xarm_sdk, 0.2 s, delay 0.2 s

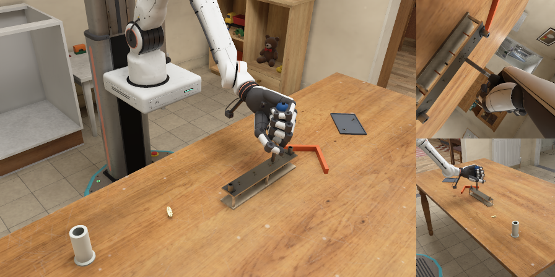R 771 -98 166, 63 -75 -19, 73 66 -19, 0, tips 49 92 145, 29 59 90, 8 55 91, -14 51 85, -31 48 81. Base. Camera 1228 -779 717, -60 58 -55, 69 73 1
arm.set_servo_cartesian([771.3, -97.8, 166.2, -133.9, 74.4, 177.1])
arm.set_gripper_position(0)
arm.move_thumb(49.0, 91.8, 144.9)
arm.move_index(29.4, 59.3, 89.9)
arm.move_middle(7.7, 55.2, 91.5)
arm.move_ring(-13.9, 50.9, 84.6)
arm.move_little(-31.4, 48.5, 80.6)
base.move(0.0, 0.0, 0.0)

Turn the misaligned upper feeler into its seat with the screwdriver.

arm.set_servo_cartesian([767.3, -98.1, 166.2, -134.8, 74.5, 176.2])
arm.move_thumb(49.3, 92.3, 144.9)
arm.move_index(28.4, 60.3, 84.9)
arm.move_middle(6.9, 66.4, 87.6)
arm.move_ring(-15.6, 61.9, 80.6)
arm.move_little(-30.8, 54.6, 70.9)
base.move(0.0, 0.1, 0.0)
